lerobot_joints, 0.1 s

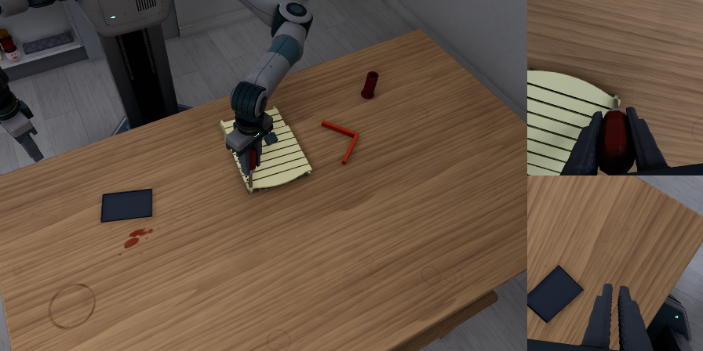R joints 112 70 -109 121 -82 88 -61, 484 -399 217, 0 0 -100, -94 -35 0, 10. L joints 82 20 -79 74 -101 95 72, 718 113 141, 2 0 -100, 35 -94 0, 32. Torso joints 674. Base. Camera 1363 -198 1133, -50 27 -82, 46 89 2
{"right_j1.pos": 112.1, "right_j2.pos": 70.1, "right_j3.pos": -108.7, "right_j4.pos": 120.6, "right_j5.pos": -82.5, "right_j6.pos": 88.1, "right_j7.pos": -61.2, "right_grip.pos": 7, "left_j1.pos": 81.5, "left_j2.pos": 20.4, "left_j3.pos": -78.7, "left_j4.pos": 74.1, "left_j5.pos": -101.0, "left_j6.pos": 95.0, "left_j7.pos": 72.3, "left_grip.pos": 25, "t1.pos": 673.6, "forward.pos": 0.0, "left.pos": 0.0, "turn_left.pos": 0.0}

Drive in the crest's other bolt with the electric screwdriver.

{"right_j1.pos": 112.1, "right_j2.pos": 70.1, "right_j3.pos": -108.7, "right_j4.pos": 120.5, "right_j5.pos": -82.5, "right_j6.pos": 88.1, "right_j7.pos": -61.2, "right_grip.pos": 8, "left_j1.pos": 81.2, "left_j2.pos": 20.4, "left_j3.pos": -78.8, "left_j4.pos": 74.2, "left_j5.pos": -101.3, "left_j6.pos": 94.6, "left_j7.pos": 72.3, "left_grip.pos": 0, "t1.pos": 673.4, "forward.pos": 0.0, "left.pos": 0.0, "turn_left.pos": 0.0}
